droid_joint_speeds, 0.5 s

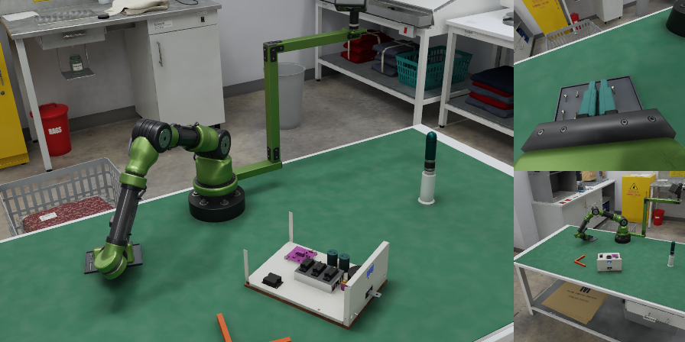R joints 52 58 -4 88 -68 111 -59, 88 -333 23, -87 24 -43, 27 96 0, 8. Camera 1417 -569 905, -79 40 -46, 47 88 -4

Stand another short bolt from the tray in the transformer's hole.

[0.00, 0.00, 0.00, 0.01, 0.00, 0.00, 0.01, 0.83]
